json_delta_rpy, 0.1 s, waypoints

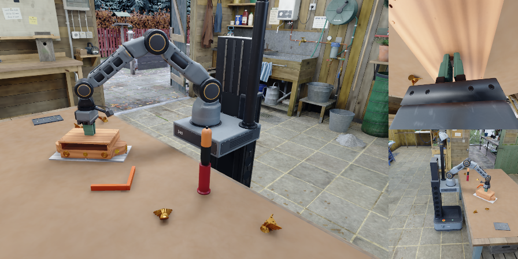R 543 -216 103, 1 -1 -100, 70 71 0, 7. Base. Camera 922 816 549, -64 -66 -39, -73 69 3

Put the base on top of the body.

{"arm": {"position": {"x": -1.5, "y": -1.5, "z": 0.0}, "rotation": {"roll": -0.1, "pitch": 0.7, "yaw": 0.0}, "grip": 0.00}, "base": {"forward": 0.2, "left": 0.0, "turn_left": 0.0}}
